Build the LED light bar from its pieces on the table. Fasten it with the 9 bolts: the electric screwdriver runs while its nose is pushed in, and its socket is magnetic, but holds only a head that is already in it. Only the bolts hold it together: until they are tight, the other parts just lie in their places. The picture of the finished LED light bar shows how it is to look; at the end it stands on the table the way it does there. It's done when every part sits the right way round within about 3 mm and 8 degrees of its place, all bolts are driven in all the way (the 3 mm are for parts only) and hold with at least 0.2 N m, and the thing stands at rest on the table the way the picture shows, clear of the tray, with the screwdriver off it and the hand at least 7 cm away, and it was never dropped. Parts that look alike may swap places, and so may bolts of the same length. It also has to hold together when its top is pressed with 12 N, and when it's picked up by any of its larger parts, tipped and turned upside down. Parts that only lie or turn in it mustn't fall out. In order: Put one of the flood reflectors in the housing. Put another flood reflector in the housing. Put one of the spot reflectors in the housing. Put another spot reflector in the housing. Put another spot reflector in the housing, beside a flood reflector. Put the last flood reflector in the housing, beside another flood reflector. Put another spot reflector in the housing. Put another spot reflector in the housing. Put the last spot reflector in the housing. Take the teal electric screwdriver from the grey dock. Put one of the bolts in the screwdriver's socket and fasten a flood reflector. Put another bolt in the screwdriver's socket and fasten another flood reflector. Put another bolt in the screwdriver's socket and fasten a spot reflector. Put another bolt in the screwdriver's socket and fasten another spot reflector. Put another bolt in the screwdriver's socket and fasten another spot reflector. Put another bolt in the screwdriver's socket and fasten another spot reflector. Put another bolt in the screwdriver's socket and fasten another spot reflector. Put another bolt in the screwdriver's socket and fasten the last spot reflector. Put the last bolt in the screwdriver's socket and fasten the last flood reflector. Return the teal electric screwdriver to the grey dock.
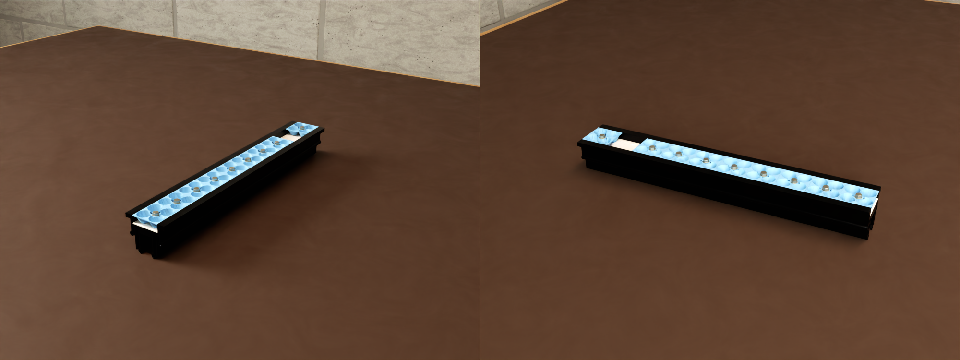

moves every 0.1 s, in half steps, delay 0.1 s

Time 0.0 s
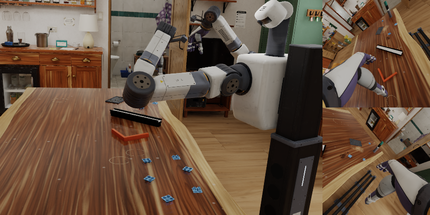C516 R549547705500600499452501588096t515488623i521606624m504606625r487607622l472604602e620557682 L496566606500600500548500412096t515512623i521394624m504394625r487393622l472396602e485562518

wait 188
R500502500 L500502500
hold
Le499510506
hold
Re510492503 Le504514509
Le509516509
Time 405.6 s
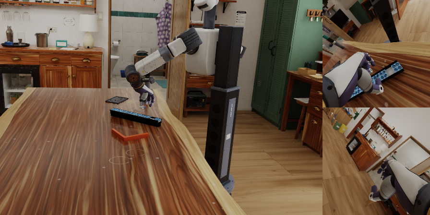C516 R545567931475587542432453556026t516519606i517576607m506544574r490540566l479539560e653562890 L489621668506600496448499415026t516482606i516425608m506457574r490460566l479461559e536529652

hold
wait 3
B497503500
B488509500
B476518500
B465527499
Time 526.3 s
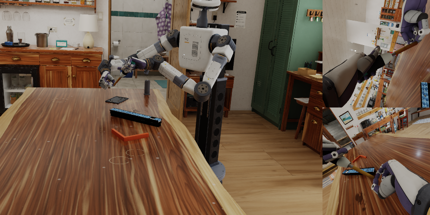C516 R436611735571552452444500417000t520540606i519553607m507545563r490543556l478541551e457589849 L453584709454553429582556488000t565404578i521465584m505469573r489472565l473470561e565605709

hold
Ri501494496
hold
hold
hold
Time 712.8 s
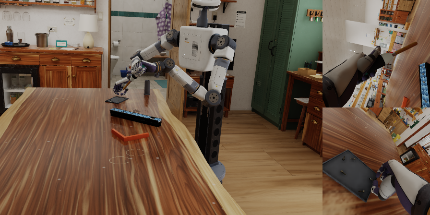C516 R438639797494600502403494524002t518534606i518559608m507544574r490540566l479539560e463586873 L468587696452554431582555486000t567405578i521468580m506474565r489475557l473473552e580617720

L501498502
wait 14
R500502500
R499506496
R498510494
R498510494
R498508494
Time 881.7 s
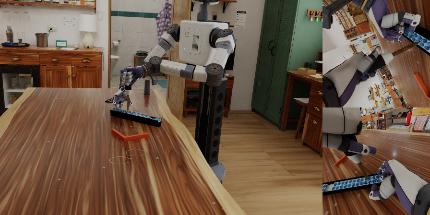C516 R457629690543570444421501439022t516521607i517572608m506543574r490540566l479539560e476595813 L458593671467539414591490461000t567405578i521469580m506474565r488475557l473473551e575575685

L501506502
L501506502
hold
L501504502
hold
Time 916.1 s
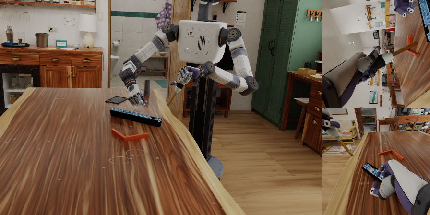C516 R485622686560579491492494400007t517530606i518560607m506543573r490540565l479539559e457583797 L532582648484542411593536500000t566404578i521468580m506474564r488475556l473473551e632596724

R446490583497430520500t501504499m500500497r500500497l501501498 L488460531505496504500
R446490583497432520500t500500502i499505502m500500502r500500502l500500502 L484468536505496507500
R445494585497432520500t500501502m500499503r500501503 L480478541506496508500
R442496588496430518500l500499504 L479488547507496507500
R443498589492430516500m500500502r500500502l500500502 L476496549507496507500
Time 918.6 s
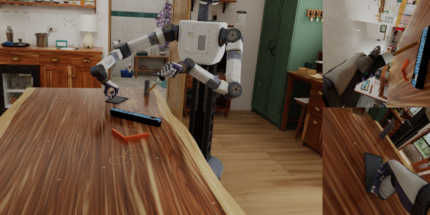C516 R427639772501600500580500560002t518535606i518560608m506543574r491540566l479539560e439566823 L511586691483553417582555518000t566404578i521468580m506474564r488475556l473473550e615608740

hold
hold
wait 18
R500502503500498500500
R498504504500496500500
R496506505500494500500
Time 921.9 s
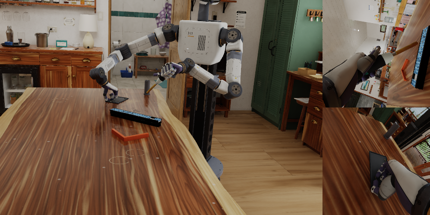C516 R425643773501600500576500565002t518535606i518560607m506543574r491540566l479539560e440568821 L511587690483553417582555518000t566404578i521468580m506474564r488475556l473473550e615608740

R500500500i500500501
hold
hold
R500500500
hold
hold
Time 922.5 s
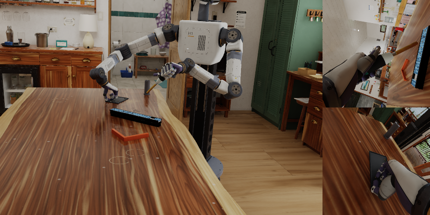C516 R426643772501600500576500565002t518535606i518560608m506543574r491540566l479539560e440568821 L511586690483553417582555518000t566404578i521468580m506474564r488475556l473473550e615608740

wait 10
R500502500
R500504500
Ri499500501
Rt500501501i500498501
Rt500501500i500498500l500500499
Rt500504498i501496498m500500498r500500498l500500498
Rt500506497i501494497m500500497r500500497l500500497
R500502500i501496498m500500497l501500497
Rm500500497r500500497
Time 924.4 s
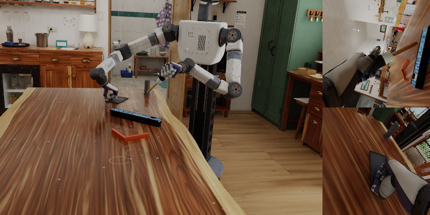C516 R426644772501600500576500565000t518539604i519554605m507543571r491540563l479539557e440568821 L511587690483553417582555518000t566404578i521468580m506474564r488475556l473473550e615608740

R501500502i500498500m500500497r500500497l501501498
R501502502t500503499i500497499m500500497l500500498
R500504500m500500497r499500497l500500498
Ri500497500m500500497l500500498
Rm500500497r500500497l500500498
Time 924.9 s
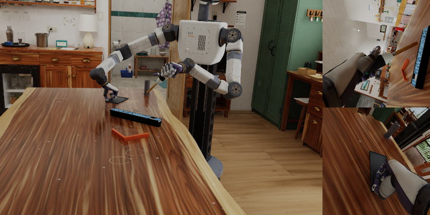C516 R426644773501600500576500565000t518540605i519554605m507543567r490540560l479540554e440568821 L511586691483553417582555518000t566404578i521468580m506474564r488475556l473473550e615608740

Rt501504498m500500497l500501498
Ri501497499r500501498
Rt501505498m500501498l500501499
Rl500501499
R498502501r500501499
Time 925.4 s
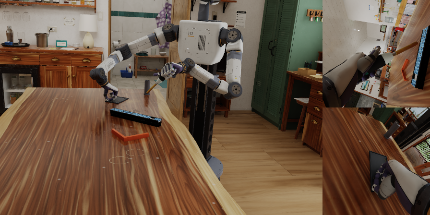C516 R426644772501600500576500565000t518540605i520554606m507544563r490541557l479541552e440568821 L511586690483553417582555518000t566404578i521468580m506474564r488475556l473473550e615608740

Ri500496499m500501499l500501499
Rr500501499
Rr499502499
hold
Rt500502499i500498499m500500501r500501500l500500501e521540505
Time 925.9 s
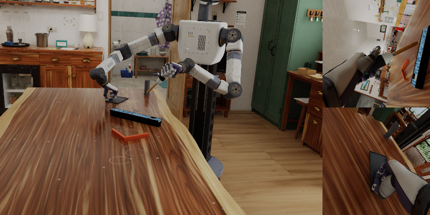C516 R426644773501600500576500565000t518540605i519554606m507545562r490543556l478542551e440568821 L511586690483553417582555518000t566404578i521468580m506474564r488475556l473473550e615608740

Rm500499503r500500502l501499502
hold
Rm500499503r500499502l501499502
Rr500499502
Rm500500502
hold
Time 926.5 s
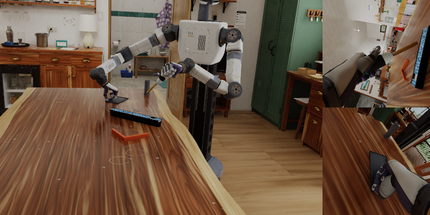C516 R426644773501600500576500565000t518540605i519554606m507544566r490542559l479541553e443573822 L511586690483553417582555518000t566404578i521468580m506474564r488475556l473473550e615608740

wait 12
R500502500 L499498498
R502498499 L498498497
R507486495501506502500e491484501 L494498495
R509472489504514502500 L492500496501500502500
R520450473511530505500e486472490 L493500497
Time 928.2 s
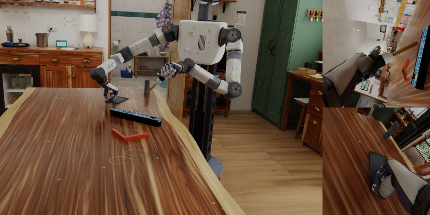C516 R426642772500600501578500563000t518540605i519554607m507544567r490541559l479541554e442571822 L510586690483553417582555518000t566404578i521468580m506474564r488475556l473473550e614608740

R535432456516546508500t500503499i501497499m500500499r500500499e486470480 L496502501
R544432444521558509500t500504498i501496498m500500498r500501499l500500499e490470473 L496502501
R547448442523562505500r500501498 L496506501
R547472442527564500500t500505498i500495497m500501498r500501498l500501498 L495508503
R545490439529566499500m500501498r500501498 L495506503
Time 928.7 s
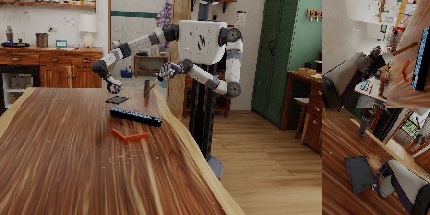C516 R435628762497599516596498528000t518540605i519553607m507544565r490542558l479541553e440566817 L509587689483553417581555519000t566404578i521468580m506474564r488475556l473473550e613608740

R545502436528566497500 L495502503
R544504437527566496500i501495497 L494504502
R545500439524566493500m500500499l500500499 L495504503
R545496439523566491500e510510480 L495504503
R544494441522566487500r499500499 L494504502
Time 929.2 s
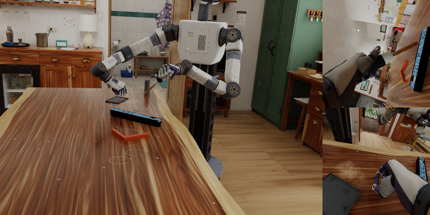C516 R447627746517591537595494469000t518541605i519554607m507545563r490543557l478542551e445570805 L508589690483553417581555518000t566404578i521468580m506474564r488475556l473473550e612608741

R545494443520564483500 L494506502
R544494444518564480500 L497506502
R543492443515566477500 L497504502
R544492441511566475500 L497504502
R545492443511566475500 L495504503
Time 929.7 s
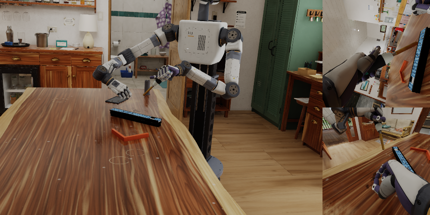C516 R461624729556577531556492418000t518541605i519554607m507545563r489543556l478542551e448577807 L506591690482553417581555518000t566404578i521468580m506474564r488475556l473473550e611609742

R545492446510566473500 L497506502
R543492447510568473500 L497504502
R543492450510566476500 L498502501
R544492451510562476500 L498500501
R535494463506548481500 L498500501
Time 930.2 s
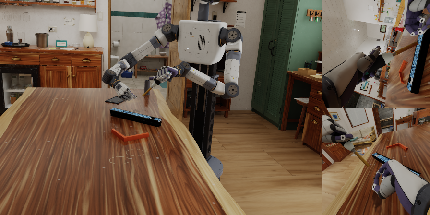C516 R472622715580561502506495400000t518541605i519554607m507545563r489543556l478542551e450583817 L506592690482553417581555518000t566404578i521468580m506474564r488475556l473473550e611609743

R524496475505534487500
R512498489503518493500
hold
R500498500
R498498501
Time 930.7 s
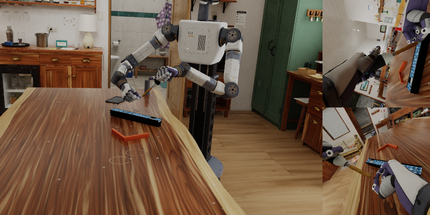C516 R478621708584552483479500402000t518541605i519554607m507545563r489543556l478542551e451586821 L505592691482553417581555518000t566404578i521468580m506474564r488475556l473473550e611609743

hold
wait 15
L498498501
L496500501
L493502500
L491506501
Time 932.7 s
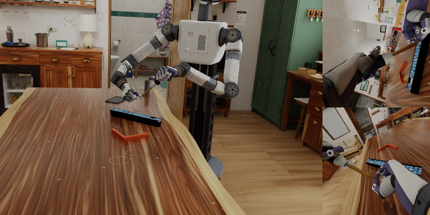C516 R478620709584552482479500402000t518541605i519554607m507545563r489543556l478542551e451585822 L505592691482553417581555518000t566404578i521468580m506474564r488475556l473473550e610609743

L492508503
L495506503
L497500502
L497496502
L496494501
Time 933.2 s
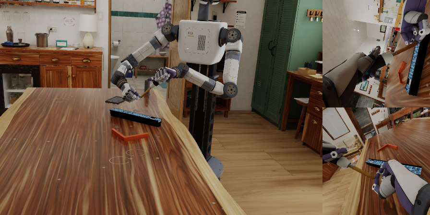C516 R477620709584552482479500402000t518541605i519554607m507545563r489543556l478542551e451585822 L503594691482553417581555518000t566404578i521468580m506474564r488475556l473473550e609609744

L496496498
L499500496
L502502496
Rt500504498 L506502498
R501502502497504502500 L507504503503496500500
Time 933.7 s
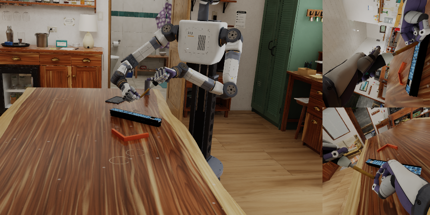C516 R477620708584552482479500402000t518541605i519554607m507545563r489543556l478542551e451585822 L503594690482554418581555518000t567404578i521468580m506474564r488475556l473473550e609609743

R501502502494508502500i501494496 L505502507506492498500
R500502503491510501500 L501500509509490499500
R500500503490512503500 L499496506510488497500
R500502503488514504500 L500498503513488498500e474496499
R500500500487514502500 L500498500513488498500e475492489
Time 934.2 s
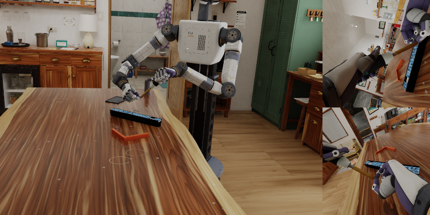C516 R477621708581552472472493404000t518541605i519554607m507545563r489543556l478542551e453587827 L504595691490559420581552528000t567404578i521468580m506474564r488475556l473473550e604609746

R501502502487514502500 L502502499513486498500e479492488
R501502502488514504500 L503504498513486498500
R502500503488514504500 L504502502514486500500e478496501
R502498503487514502500 L506502505512488499500
R502500503490512503500 L503500505509488499500
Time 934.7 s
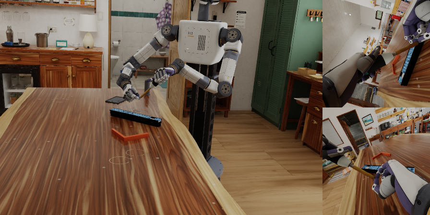C516 R477621708575551458461483409000t518541605i519554607m507545563r489543556l478542551e455590831 L505596691499567426578547541000t567405578i521468580m506474564r488475556l473473550e600608744

R501500502494508502500 L501500504507492500500
R500498500500500500500 L497498502501498502500
R502498499506492498500e487488489 L496498498494506502500
R502498496512484496500 L496496498488512504500
R502498496518480494500 L495496496485518506500
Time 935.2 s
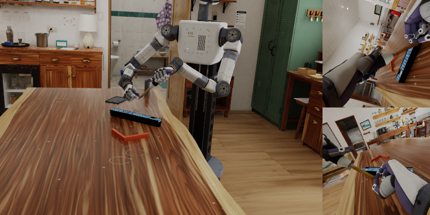C516 R477621708574550456460481411000t517541605i519554607m507545563r489543556l478542551e455590831 L505596692500568426578546543000t567405578i521468580m506474564r488475556l473473550e600608744

R500498497521478495500 L493496497482522506500
R500500500521476495500 L493494497480522507500
R500500497523474494500 L493494497480522507500
R500500497524472495500 L493494497482522506500
R500500497524472495500 L496494498482520506500
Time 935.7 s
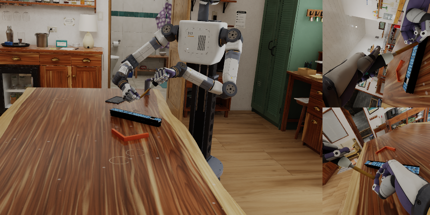C516 R477621709584552482479500402000t517541605i519554607m507545563r489543556l478542551e451585820 L502594691483554418581555519000t567404578i521468580m506474564r488475556l473473550e610607739

R500500497524474495500 L496494498483518504500
R500502497522476497500t501503499 L496496501483518504500
R499500498518480497500 L496496501486516505500
R500500500506492498500t501504498 L500498500497506502500
R500498500496506501500 L503498500504494499500
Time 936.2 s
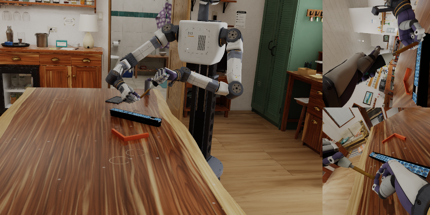C516 R478621709587549508499518402000t517541606i519553607m507545563r489543556l478542551e451582809 L501593690469542415581559499000t567404578i521468580m506474564r488475556l473473550e616606737

R501500504485516503500 L504498502510486497500
R501500504479522505500e494510553 L507500503515484497500
R501500504477524506500 L508500501518482497500
R500500503480524507500 L511498502516482498500
R500500503488516504500 L510496500510488497500
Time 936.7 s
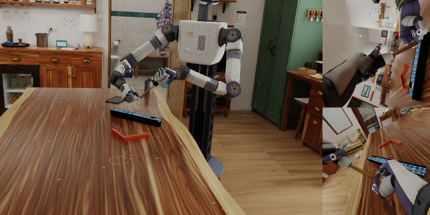C516 R478621709585552491486505401000t518541605i519553607m507545563r489543556l478542551e450584818 L502594691478550416581557512000t567404578i521468580m506474564r488475556l473473550e612607739

L506494501
L503494498
R499502498 L502496499e504494492
hold
hold
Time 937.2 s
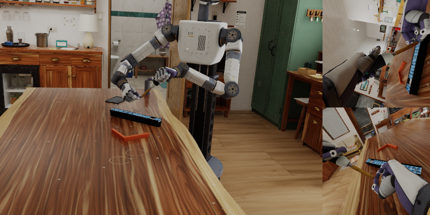C516 R478621708583552482479500402000t518540606i519553607m507545563r489543556l478542551e451585822 L504593690483554417581555519000t567404578i521468580m506474564r488475556l473473550e610607739

hold
hold
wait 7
Rt499504499
hold
hold
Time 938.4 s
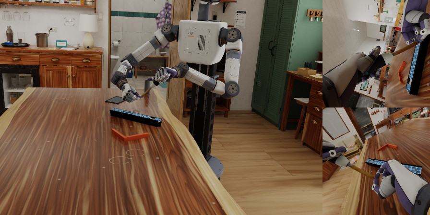C516 R478621708583552482479500402000t518541606i519553607m507545563r489543556l478542551e451585822 L504593691483553417581555519000t567404578i521468580m506474564r488475556l473473550e610607739

hold
hold
Rt501504498
hold
hold
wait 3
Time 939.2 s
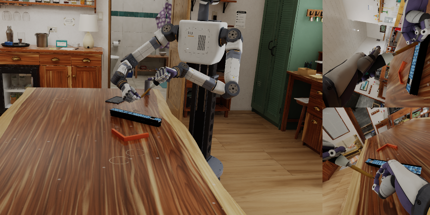C516 R478621708583552482479500402000t517541606i519553607m507545563r489543556l478542551e451585822 L504593691483553417581555519000t567404578i521468580m506474564r488475556l473473550e611607739

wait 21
Rt501502499i501497498
Rt501500500i500499500
Rt500498500i500502500
Rt500495500i499505500
Rt499490500i498512500m500499503r500499502l500499501
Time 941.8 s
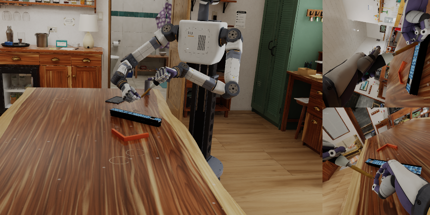C516 R478621708583552482479500402000t518540606i519554607m507545563r489543556l478542551e451585822 L504593691483554417581555519000t567404578i521468580m506474564r488475556l473473550e611607739

Rt499484501i498517500m500499507r501497503l501498505
Rt499486501m500498507r500498506l500499504
Rt500491501i499508500m500499507r500499504l501498504
Rt500496500m499500505l501499504
Rr500501504l501499504
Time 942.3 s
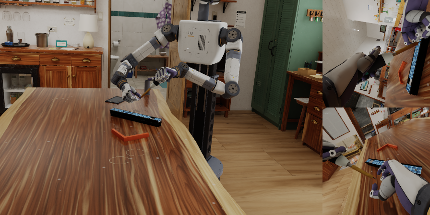C516 R478621708583552482479500402019t516523607i517571607m507543570r490540561l478540555e451585822 L504593691483553417581555519000t566404578i521468580m506474564r488475556l473473550e611607739

Rl500501503
Rm500500501r500500502l500500502
Rr500500502 L503494500
Rr500499501 L510488500
L513482498
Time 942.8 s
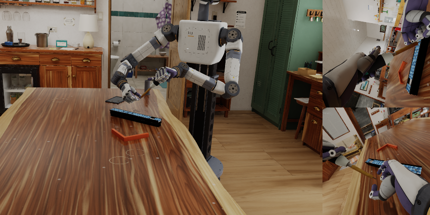C516 R478621708583552482479500402021t517522607i517572607m506543574r490541565l479539559e451585822 L504593691483553417581555519000t566404578i521468580m506474564r488475556l473473550e611607739

L513478494500502497500
R498500494501504502500 L492472479498506487500
R493500483501510504500 L459468460494512470500
R487502460504520509500 L431474444487518458500
R480504433509532516500 L415484433484522450500
